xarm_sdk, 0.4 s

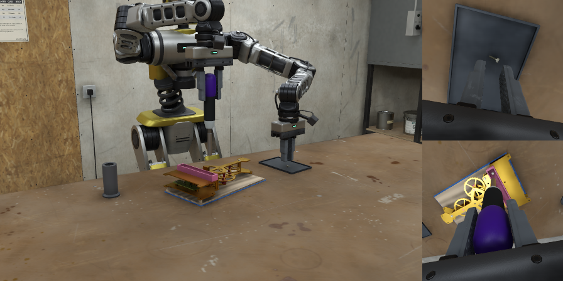R 596 -195 280, 2 0 -100, 0 -100 0, 35. L 486 151 36, 1 0 -100, 17 -99 0, 19. Base. Camera 1557 -724 450, -85 47 -25, 49 87 -1
right.set_servo_cartesian([595.8, -194.9, 280.4, -180.0, -0.9, 0.0])
right.set_gripper_position(267)
left.set_servo_cartesian([486.1, 151.0, 36.0, 179.9, -0.3, 9.5])
left.set_gripper_position(148)
base.move(0.0, 0.0, 0.0)

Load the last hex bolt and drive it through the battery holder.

right.set_servo_cartesian([595.6, -194.8, 281.4, -180.0, -0.9, 0.1])
right.set_gripper_position(0)
left.set_servo_cartesian([486.1, 151.0, 40.0, 179.9, -0.2, 9.5])
